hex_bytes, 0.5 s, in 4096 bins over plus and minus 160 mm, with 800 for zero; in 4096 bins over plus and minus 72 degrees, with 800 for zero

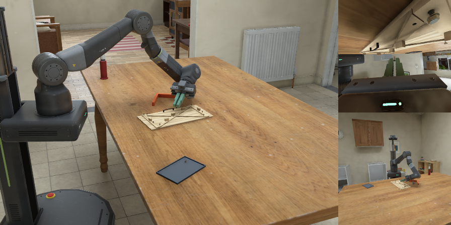R 37 605 1514, -33 42 -85, 93 0 -37, 6. Base. Camera 1420, 0 39 92, 100 0 0

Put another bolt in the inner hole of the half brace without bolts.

863804834800800800FF9800800800
